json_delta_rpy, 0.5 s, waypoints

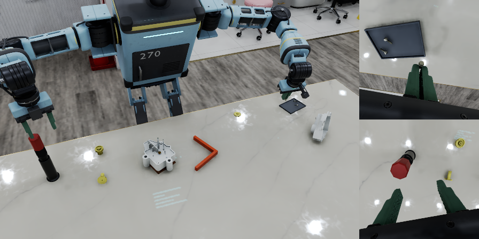R 434 -509 266, 0 0 -100, -29 96 0, 62. L 346 555 69, -32 12 -94, -17 -98 -7, 3. Camera 1219 -309 910, -70 25 -67, 34 94 0

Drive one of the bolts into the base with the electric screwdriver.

{"right": {"position": {"x": -18.2, "y": -41.2, "z": -0.2}, "rotation": {"roll": -0.1, "pitch": 0.0, "yaw": -1.8}}, "left": {"position": {"x": 23.4, "y": -111.2, "z": 27.5}, "rotation": {"roll": 4.9, "pitch": -11.0, "yaw": -2.9}, "grip": 0.00}}
